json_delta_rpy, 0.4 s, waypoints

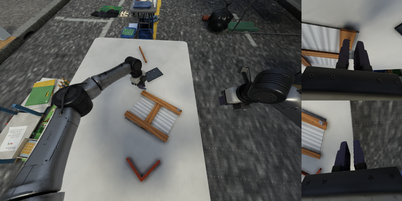R 434 -330 245, 26 1 -97, 0 -100 -1, 11. L 637 62 78, -13 -20 -97, 84 -54 0, 13. Base. Head 0 62. Camera 224 0 642, 47 0 -88, 0 -100 0

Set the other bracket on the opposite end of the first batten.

{"right": {"position": {"x": -0.1, "y": 0.1, "z": -0.2}}, "left": {"position": {"x": 0.4, "y": 0.2, "z": -7.1}, "rotation": {"roll": 0.2, "pitch": -0.2, "yaw": 0.5}, "grip": 0.00}, "base": {"forward": 0.0, "left": 0.1, "turn_left": 0.0}, "head": {"pan": -0.2, "tilt": -0.1}}
